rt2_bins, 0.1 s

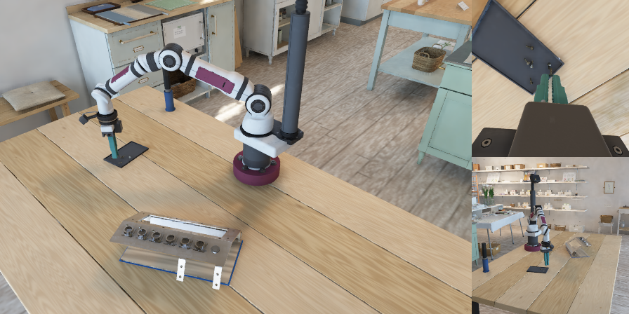R 323 -410 49, 3 0 -100, 68 73 2, 5. Camera 838 678 850, -59 -55 -59, -68 73 0

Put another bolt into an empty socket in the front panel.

0 134 144 136 133 118 144 237
